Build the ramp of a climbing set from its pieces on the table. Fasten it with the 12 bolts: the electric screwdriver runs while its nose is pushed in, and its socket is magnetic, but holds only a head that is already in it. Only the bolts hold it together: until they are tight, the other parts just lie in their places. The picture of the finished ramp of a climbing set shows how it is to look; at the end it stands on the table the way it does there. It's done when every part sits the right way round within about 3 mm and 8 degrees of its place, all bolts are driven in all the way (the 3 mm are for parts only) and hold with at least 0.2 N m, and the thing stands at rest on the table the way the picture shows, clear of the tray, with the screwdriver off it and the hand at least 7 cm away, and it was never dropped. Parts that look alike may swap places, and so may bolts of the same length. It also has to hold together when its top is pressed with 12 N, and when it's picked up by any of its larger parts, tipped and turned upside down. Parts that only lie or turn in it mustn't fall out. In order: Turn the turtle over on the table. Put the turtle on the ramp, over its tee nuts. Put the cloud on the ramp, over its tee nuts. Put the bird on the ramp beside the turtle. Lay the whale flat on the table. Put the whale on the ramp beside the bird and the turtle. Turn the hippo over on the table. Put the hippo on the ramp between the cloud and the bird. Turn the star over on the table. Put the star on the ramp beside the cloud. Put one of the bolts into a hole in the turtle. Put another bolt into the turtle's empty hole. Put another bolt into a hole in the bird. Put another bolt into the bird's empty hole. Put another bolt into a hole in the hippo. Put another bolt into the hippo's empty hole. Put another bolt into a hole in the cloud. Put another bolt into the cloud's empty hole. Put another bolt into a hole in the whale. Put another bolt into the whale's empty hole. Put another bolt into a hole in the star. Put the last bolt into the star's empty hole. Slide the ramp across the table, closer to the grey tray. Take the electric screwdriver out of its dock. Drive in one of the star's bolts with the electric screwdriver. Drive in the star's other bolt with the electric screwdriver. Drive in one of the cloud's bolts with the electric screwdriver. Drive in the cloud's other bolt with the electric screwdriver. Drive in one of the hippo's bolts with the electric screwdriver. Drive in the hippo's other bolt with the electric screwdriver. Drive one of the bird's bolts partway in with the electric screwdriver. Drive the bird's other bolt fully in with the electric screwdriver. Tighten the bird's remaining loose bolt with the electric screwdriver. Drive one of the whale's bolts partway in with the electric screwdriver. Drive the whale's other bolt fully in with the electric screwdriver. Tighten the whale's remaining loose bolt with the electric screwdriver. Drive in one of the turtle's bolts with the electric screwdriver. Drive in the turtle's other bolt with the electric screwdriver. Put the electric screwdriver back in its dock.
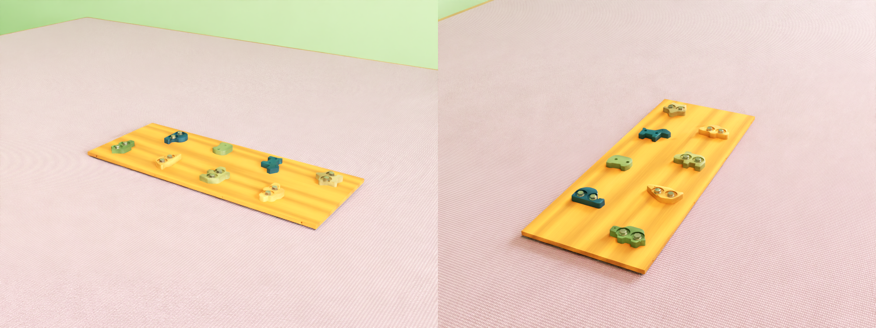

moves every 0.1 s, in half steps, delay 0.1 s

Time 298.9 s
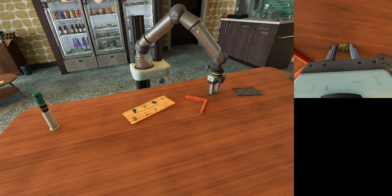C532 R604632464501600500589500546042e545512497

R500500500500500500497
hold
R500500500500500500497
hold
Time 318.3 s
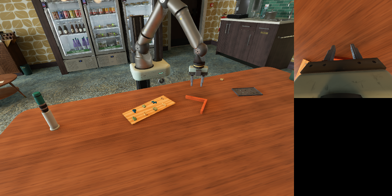C532 R577619469500600499597500476050e532492509

R578500543500480500500
R577502545500480500500
R579502544499482498500
R577500545501482497500
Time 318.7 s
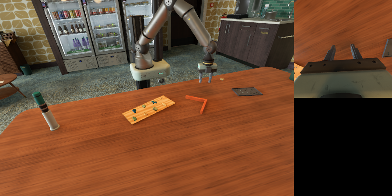C532 R594619479500600499600500491050e540496512

R575500546502482499500
R574500547500484500500
R576498548500484500500
R575496546500484500500
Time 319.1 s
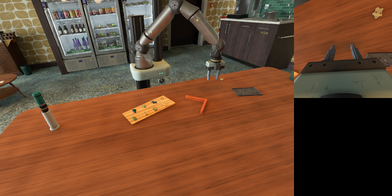C532 R609619488500600500600500503050e548501516

R574498545500486500500
R575500546499486498500
R575500546499486498500
R565500541500490500500
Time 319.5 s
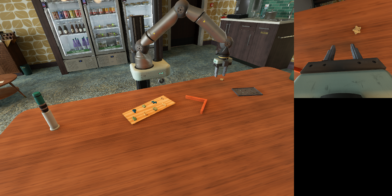C532 R628618499500600499599500516050e557508520

R550500531500492500500
R531500517
hold
hold
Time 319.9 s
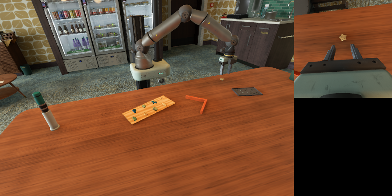C532 R639618506500600499598500522050e563515523

hold
R500500500
hold
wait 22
R500500500506502499488
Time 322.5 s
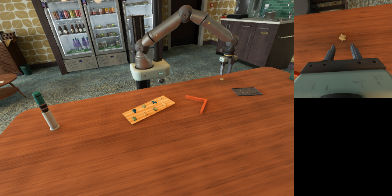C532 R639618506500600499598500522050e563515523

R499498503516508495500
R499496505529514495500
R499494510547522493500
R501492509559528494500
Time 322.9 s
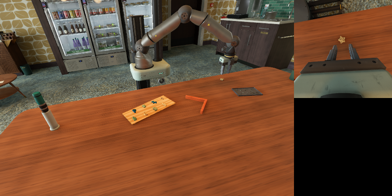C532 R639618507503599511599495516038e561515518

R498490508565528497500
R497492511566526499500
R497498511568522502500
R498506508568518502500
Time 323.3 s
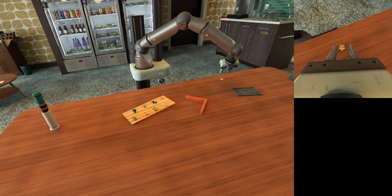C532 R638616510513581558599492489038e556523500

R500526504564514500500
R499536503555508498500
R499536503539502496500
R500526500523502496500
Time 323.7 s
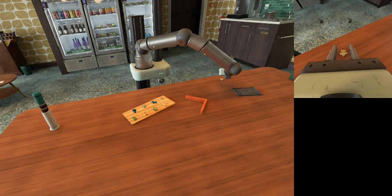C532 R638622511519549585598499479038e554544485

R498514501
hold
hold
hold
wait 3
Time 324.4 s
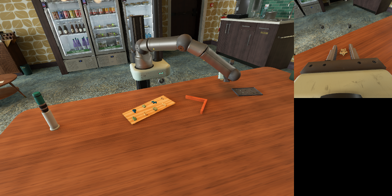C532 R638624511520543588598499478038e554551483

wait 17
R500504500
R500516500500498500500
R501526502
R501522502
R500512500
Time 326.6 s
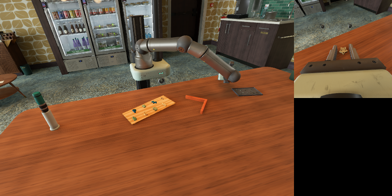C532 R638628511519543588598499479038e555554483

R500510500500498500500
R500508500
hold
R500500500
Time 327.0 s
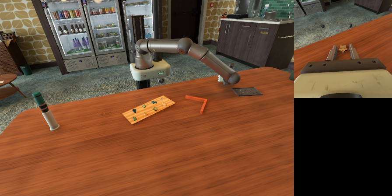C532 R638630511518543588598499480038e555556484

hold
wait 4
R500500500500500500497
hold
R500500500500500500497
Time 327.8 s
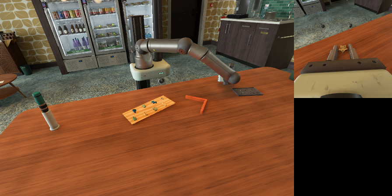C532 R638630511518543588598499480035e555556484

hold
R500500500500500500497
hold
R500500500500500500497
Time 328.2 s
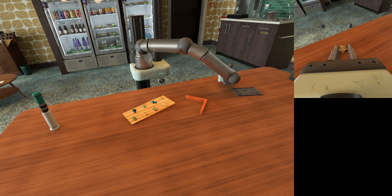C532 R638630511518543588598499480029e555556484

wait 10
R500498500499500498500
R500486500494496490500
R500472500487488478500
R500460500477476460500
R500452500471464443500
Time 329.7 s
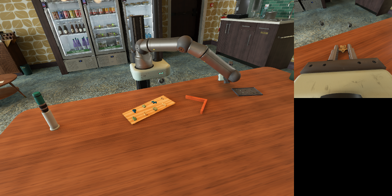C532 R638628511519545587598493482029e555552484

R500464500471456431500
R502484499476452426500
R502496499477450425500
R499498503477448425500
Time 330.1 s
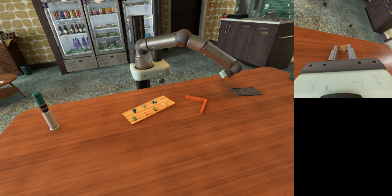C532 R638620511517554582585450515029e552545483

R498500501479446424500
R500500500480446426500
R500500500478446427500e485514483
R500500500478444427500
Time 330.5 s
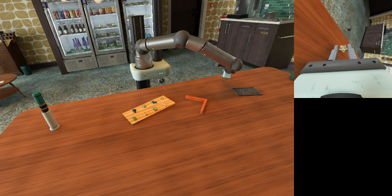C532 R638620511517557580523419553029e549546480

R500500500478444427500
R500500500478444427500
R500500500479442429500
R500504500480440430500
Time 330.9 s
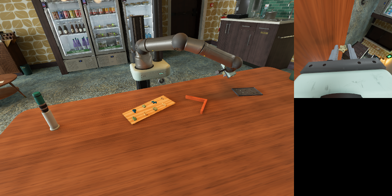C532 R638619511516561577455435561029e546549477

R500514500484442428500
R500526500490446432500
R497536499497456444500
R498540501503470457500
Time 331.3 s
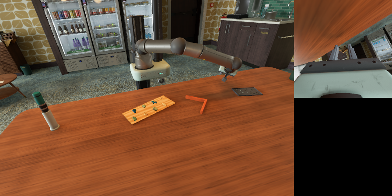C532 R638622511516562577409479535029e544556474

R500530500504484475500
R500520500501492490500
R501512502
R500508500
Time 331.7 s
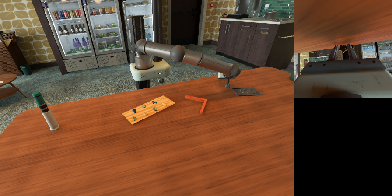C532 R638629511516557581402500520029e544565473

R500504500
hold
R500502500500500500500
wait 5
R500502500500500500515
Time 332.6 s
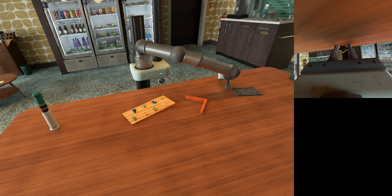C532 R638630511516557581402500519029e544566473

hold
hold
hold
hold
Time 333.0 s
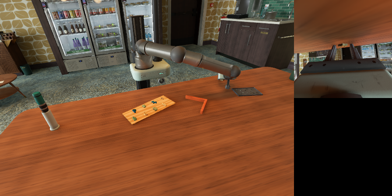C532 R638630511516557581402500520044e544566473

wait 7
R498500501498500501500
R498494501491500501500
R498484501481500504500
R500472500467500507500
R502468499457500509506
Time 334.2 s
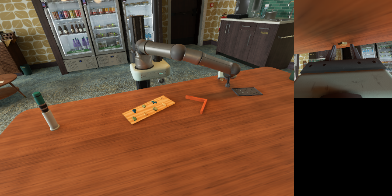C532 R638628511515562577402500520044e544561473

R500476500452500509500
R500488500450500510500
R501498502451500512500
R501502502451500512500
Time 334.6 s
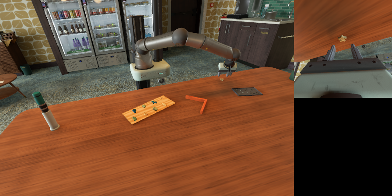C532 R638624511510586550402500520050e548540481

R503504501450500510500
R501502502450500510500
R501502502458500508500
R500502500469500506500
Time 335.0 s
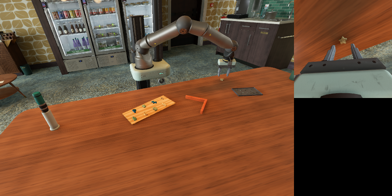C532 R639624511503599516402499520050e556527497

R499502498481500504500
hold
hold
hold
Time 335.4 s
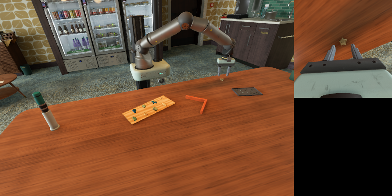C532 R639624511500600500402500520050e559523504

hold
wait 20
R500500500500500500490
R500506496500498500500
R496516486500496500500
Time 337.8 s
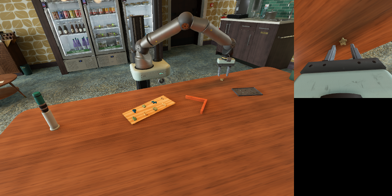C532 R639624511500600501402500520040e559523504

R497524483500496500500
R499530491
R501526497500498500500
R499518498
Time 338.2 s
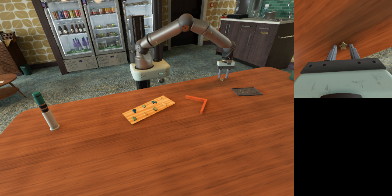C532 R638628509500600501402500518040e559526503

R499510498
R500506500
R501504502
hold
